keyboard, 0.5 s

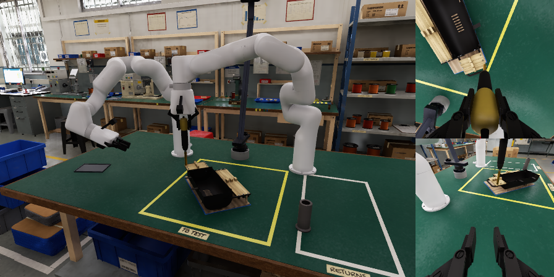R -415 395 1157, 90 42 -7, -8 0 -100, 30. L -108 271 1066, 0 100 -1, -100 0 4, 34. Camera 530, -1 30 95, 100 2 0

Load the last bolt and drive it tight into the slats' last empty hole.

L> d1 f1 x34
